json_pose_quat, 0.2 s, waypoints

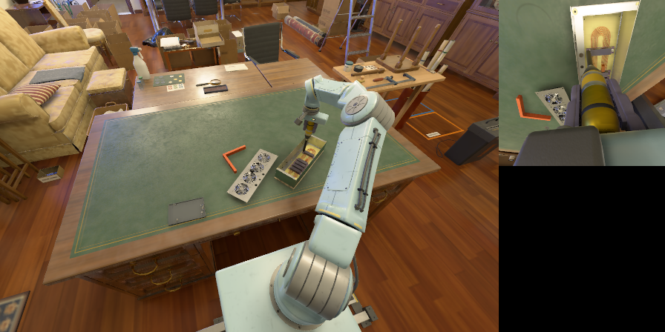R 639 -314 926, -2 -1 -100, -74 -68 2, 32. Base. Camera 13 162 1525, 62 -20 -76, -30 -95 0
{"arm": {"position": [0.639, -0.314, 0.926], "rotation": [0.007, 0.916, -0.402, -0.008], "gripper": 0.032}, "base": [0.000, 0.000, 0.000]}

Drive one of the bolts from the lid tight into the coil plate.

{"arm": {"position": [0.640, -0.315, 0.922], "rotation": [0.012, 0.917, -0.398, -0.003], "gripper": 0.000}}
